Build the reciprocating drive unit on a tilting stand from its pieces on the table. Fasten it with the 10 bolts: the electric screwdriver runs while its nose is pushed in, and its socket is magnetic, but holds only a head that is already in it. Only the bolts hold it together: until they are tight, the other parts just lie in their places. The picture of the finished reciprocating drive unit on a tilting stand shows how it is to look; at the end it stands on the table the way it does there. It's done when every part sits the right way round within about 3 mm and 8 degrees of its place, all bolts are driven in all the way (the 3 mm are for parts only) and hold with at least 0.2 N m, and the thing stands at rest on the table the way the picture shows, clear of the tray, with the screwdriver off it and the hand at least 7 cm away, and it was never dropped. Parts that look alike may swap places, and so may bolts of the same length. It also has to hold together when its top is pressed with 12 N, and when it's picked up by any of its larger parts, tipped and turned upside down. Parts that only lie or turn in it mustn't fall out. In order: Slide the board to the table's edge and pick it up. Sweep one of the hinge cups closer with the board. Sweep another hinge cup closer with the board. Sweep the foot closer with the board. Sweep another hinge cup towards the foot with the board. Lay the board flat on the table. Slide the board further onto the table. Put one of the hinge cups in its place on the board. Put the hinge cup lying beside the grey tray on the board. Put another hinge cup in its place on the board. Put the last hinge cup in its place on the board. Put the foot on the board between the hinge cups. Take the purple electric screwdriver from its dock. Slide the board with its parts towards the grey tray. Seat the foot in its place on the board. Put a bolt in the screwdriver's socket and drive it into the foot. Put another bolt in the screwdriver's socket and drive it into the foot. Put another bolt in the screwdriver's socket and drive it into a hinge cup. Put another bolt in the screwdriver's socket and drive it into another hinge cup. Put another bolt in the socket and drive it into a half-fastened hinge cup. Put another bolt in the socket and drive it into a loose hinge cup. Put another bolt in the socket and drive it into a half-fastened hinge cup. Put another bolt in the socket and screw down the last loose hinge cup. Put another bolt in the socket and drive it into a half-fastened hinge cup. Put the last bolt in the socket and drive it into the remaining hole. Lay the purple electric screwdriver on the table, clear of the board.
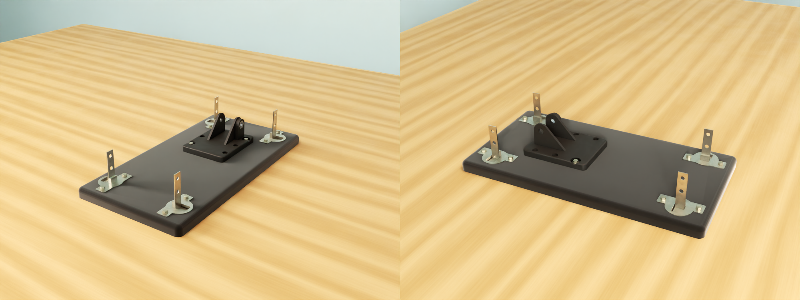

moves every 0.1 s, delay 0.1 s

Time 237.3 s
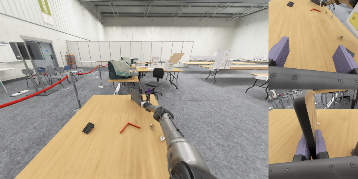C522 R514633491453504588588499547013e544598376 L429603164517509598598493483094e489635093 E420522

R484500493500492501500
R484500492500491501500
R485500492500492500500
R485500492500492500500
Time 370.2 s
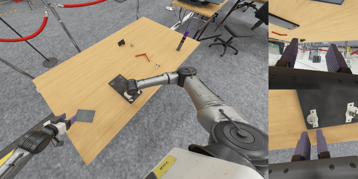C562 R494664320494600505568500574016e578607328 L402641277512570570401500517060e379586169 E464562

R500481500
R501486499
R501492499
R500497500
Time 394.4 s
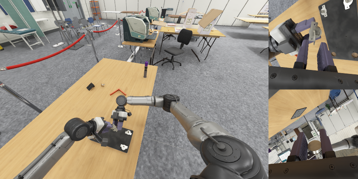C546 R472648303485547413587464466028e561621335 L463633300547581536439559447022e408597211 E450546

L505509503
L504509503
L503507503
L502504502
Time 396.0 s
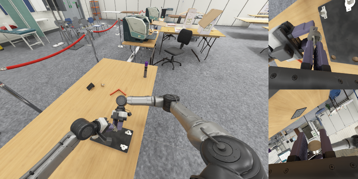C546 R472648302485547413587464466028e561621335 L466638302547581535439558447001e409599212 E450546

hold
hold
R500499500
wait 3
R500500500500500500515
R500500500500500500514
hold
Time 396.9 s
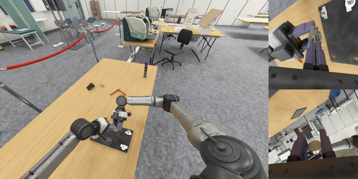C546 R472648302485547413587464466028e561622335 L466638302547581535439559447000e409599212 E450546

L500500500
hold
hold
hold
hold
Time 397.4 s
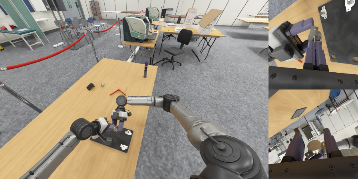C546 R472648302485547413587464466042e561622335 L466638302547581535439558446000e409599212 E450546

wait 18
R500499501
R500498503
R501497506
R502495510
R503492515500500500518
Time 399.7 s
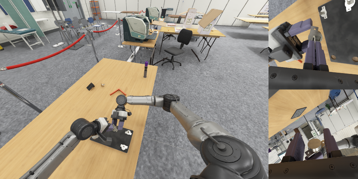C546 R472647304485547413587464466042e561621336 L466638302547581535439558446000e409599212 E450546

R504489519e503489506
R508489518 L499498500
R513493511 L497495498
R518498498 L494494496499499500500
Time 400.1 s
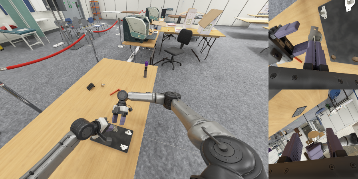C546 R474643311485547413587464466057e562617338 L466637302547581535439558446000e409599212 E450546

R525503485 L489496496497498501500
R528506478 L482502498495496503500
R527507477 L474512501492493504500e498491501
R521506480 L468521502488490506500
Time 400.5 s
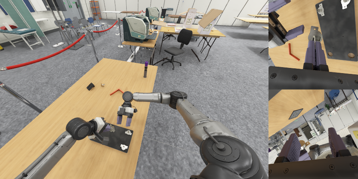C546 R486644305485547413587464466060e575616337 L460637301543584533440553441000e408596211 E450546

R514504487 L465527502486487508500
R508502493 L463531502486486510500
L463531502486486511500
L463531503486485511500
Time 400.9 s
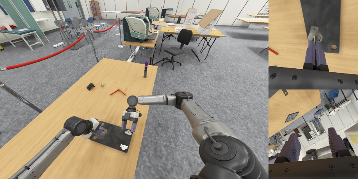C546 R491646300485547413587464466060e580616336 L444649302526594521448532421000e410595215 E450546

L463531504488485511500
L464532504489486511500
L468531504490487510500
L475530504492489509500e518507518
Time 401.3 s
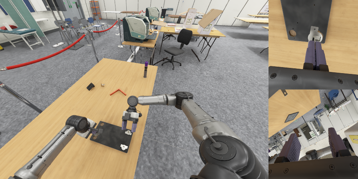C546 R491646300485547413587464466060e580616336 L429663303508599507464509407000e416597223 E450546

L483529503495493506500
L490526501498496504500
L496522500
L499517500
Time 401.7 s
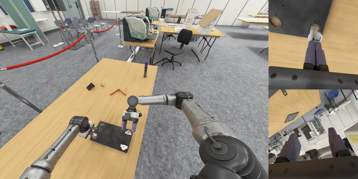C546 R491646300485547413587464466060e580616336 L422673304500600501472501404000e421601227 E450546

L500511500
L500506500500500500500
L500503500
hold
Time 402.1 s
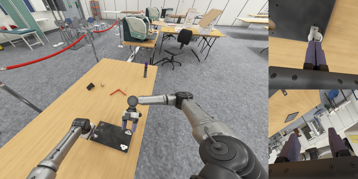C546 R491646300485547413587464466060e580616336 L422679304500600500473500404000e424604228 E450546

hold
hold
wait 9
L500500500500500501500
L501501500501500505500
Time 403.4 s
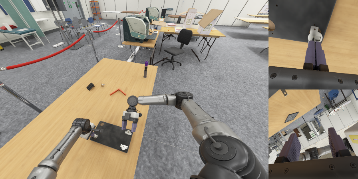C546 R491646300485547413587464466060e580616336 L422679304499600500473500404000e424604228 E450546

L502502500503500509500
L502503499503500511500
L501504499503500511500
L501504500502500507500
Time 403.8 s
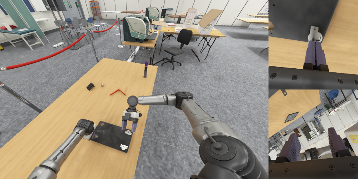C546 R491646300485547413587464466060e580616336 L423680304484599505473500404000e422603227 E450546

L500503500
hold
L500500500
hold
hold
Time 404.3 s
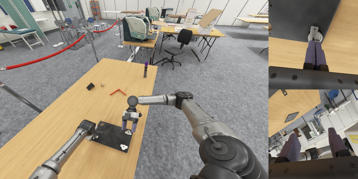C546 R491646300485547413587464466060e580616336 L423681304482598505473500404000e423603227 E450546

hold
L500501500
L500502500
L501503500
L502503499
L503503499
L503503499
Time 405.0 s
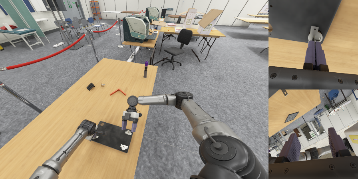C546 R491646300485547413587464466060e580616336 L423681304482598505473500404000e423604227 E450546

L504503498500500500500
L504502498
L502502499499500497500
L501502500498500494500
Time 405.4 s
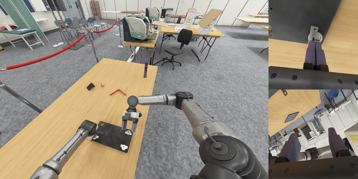C546 R491646300485547413587464466060e580616336 L424682303482598505473500404000e423604227 E450546

L500503500498500492500
L500503500497500491500
L500503500497500491500
L500502500498500492500
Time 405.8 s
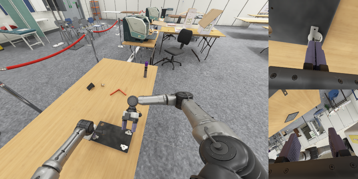C546 R491646300485547413587464466060e580616336 L423682304495600501473500404000e425606228 E450546

L501503499499500494500
L501503499
L502503499
L501503500
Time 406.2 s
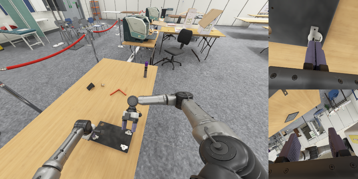C546 R491646300485547413587464466060e580616336 L422683304500600500473500404000e426607228 E450546

hold
L500502500
hold
hold
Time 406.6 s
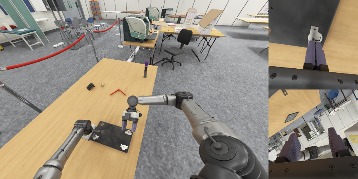C546 R491646300485547413587464466060e580616336 L422684304500600500473500404000e426608229 E450546

hold
hold
Le515539489
hold
hold
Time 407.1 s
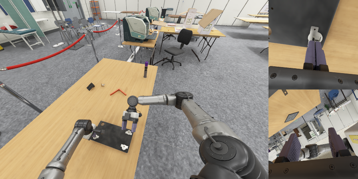C546 R491646300485547413587464466060e580616336 L423684305500600500472500404000e428611228 E450546

hold
hold
hold
hold
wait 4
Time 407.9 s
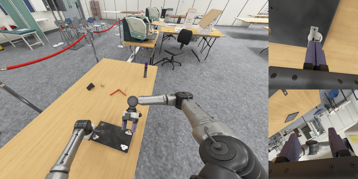C546 R491646300485547413587464466060e580616336 L423684304501600500473501404000e430618226 E450546

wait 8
L498501499499500501516
hold
hold
hold
hold
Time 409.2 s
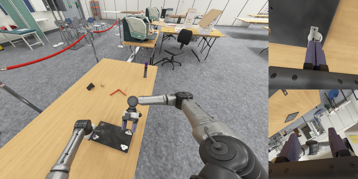C546 R491646300485547413587464466060e579616336 L423684304500600500473500404005e430618226 E450546

hold
L500499500
hold
hold
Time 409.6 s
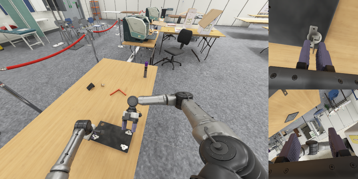C546 R491646300485547413587464466060e580616336 L422684304500600500473500404016e430618226 E450546

hold
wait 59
L500498500
L500495500
L500489500
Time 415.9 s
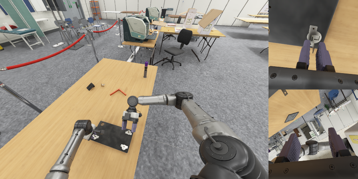C546 R491646300485547413587464466060e580616336 L422684304500600500473500404016e430617226 E450546

L500483500
L500479500
L500478500
L500482500
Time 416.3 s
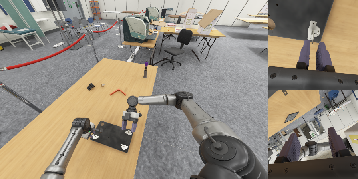C546 R491646300485547413587464466060e580616336 L422675304500600500473500404016e426615224 E450546

L500488500
L500495500
hold
hold
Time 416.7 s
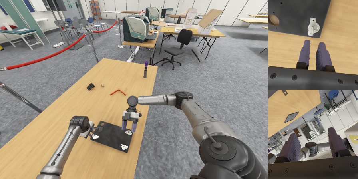C546 R491646300485547413587464466060e580616336 L422672304500600500473500404016e425614224 E450546

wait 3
B501500500
B505502500
B511505500
R498500500 B518508500
B526511500
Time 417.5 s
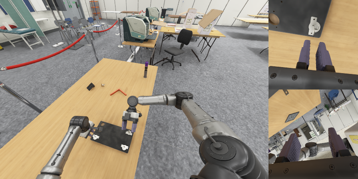C546 R489646300485547413587464466060e576616337 L421672304500600500473500404016e422613225 E450546

B533514500
B539517499
B544519499
B549521499
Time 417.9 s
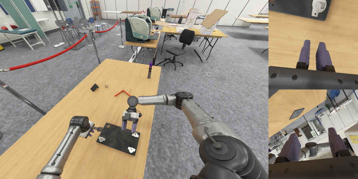C546 R485646304485547413587464466060e571616341 L416672308500600500472500404016e416613229 E450546

B554523500
B558525500
B561527499
B563527499
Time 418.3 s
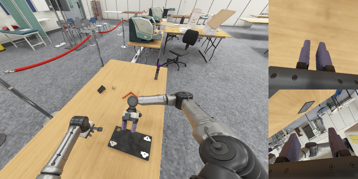C546 R485647302486547413587464467060e570617340 L417673306500600500473500404016e416614227 E450546

B564527499
B565528500
B565529500
B565529499
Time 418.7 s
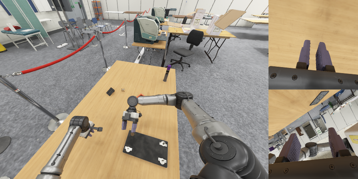C546 R483650302486547413587464467060e568619340 L415675306500600500473500404016e414617227 E450546

B564527499
B561526499
B557526499
B554524500
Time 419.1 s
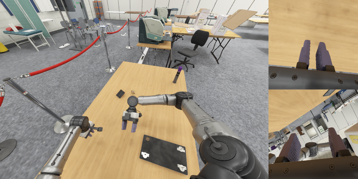C545 R485644304486547413587464466060e570614341 L416670308500600500473500404016e416611228 E450546

B550521500
B544519500
B538517499
B532514499
